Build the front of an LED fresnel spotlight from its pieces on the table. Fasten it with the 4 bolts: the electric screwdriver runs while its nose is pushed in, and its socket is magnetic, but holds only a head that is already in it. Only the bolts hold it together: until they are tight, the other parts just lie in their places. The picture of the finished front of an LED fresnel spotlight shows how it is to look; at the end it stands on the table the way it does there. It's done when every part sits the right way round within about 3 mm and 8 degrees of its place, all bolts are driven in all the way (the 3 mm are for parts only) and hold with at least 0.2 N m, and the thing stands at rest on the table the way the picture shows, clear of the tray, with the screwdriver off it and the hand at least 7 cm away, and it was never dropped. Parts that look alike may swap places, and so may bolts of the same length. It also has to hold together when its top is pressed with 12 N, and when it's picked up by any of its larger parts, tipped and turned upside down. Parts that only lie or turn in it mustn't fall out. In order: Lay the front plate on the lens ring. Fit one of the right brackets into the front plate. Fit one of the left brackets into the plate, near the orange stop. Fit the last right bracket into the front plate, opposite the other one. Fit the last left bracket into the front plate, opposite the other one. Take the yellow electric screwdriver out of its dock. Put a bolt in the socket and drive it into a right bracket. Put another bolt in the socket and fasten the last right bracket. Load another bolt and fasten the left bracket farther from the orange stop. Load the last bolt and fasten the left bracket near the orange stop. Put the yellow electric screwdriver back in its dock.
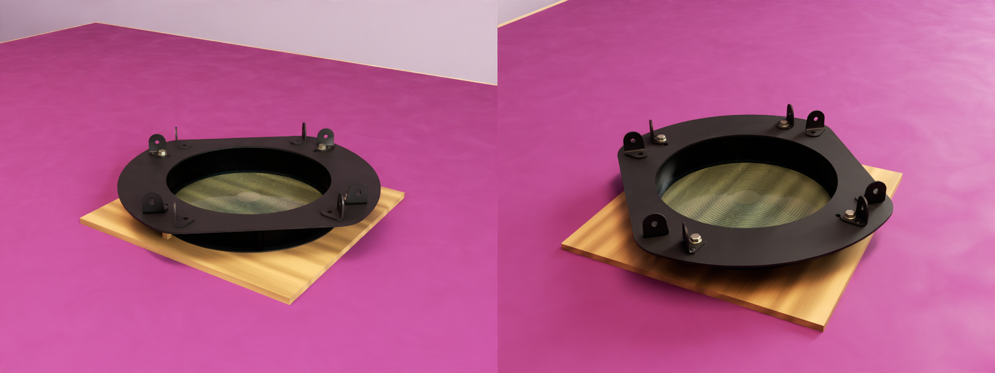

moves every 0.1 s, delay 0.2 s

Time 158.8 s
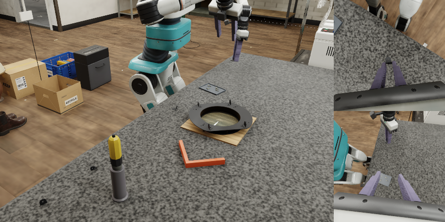C529 R565591576522586547584508446059e482553519 L593643645487599492485506599021e601563725

R511516537504509491500 L489474469491482519500e501502498
R514519541506511490500e501505500 L490473467493483520500
R515518542507511491500 L491473467494484520500e501507492
R515514541506510491500 L492475468494485520500
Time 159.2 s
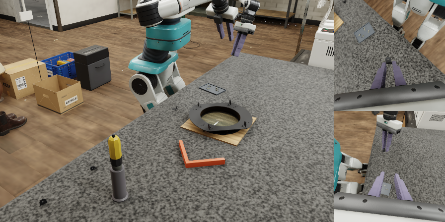C529 R568598590536581547577502437027e482556519 L588632632466590473458511590021e602564724

R514517536505508493500 L492481473495487518500
R513516528504505494500 L493482478496490515500
R511513519503503496500 L495487486497493511500
R509510512 L498492493498496507500
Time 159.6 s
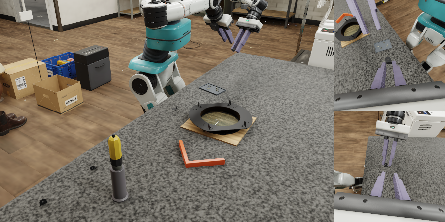C529 R574605606551572547568499427027e491558520 L584621619449575458438502578021e602569720

R507507506 L500496497499498503500
R504505502
R502503500
R501501500
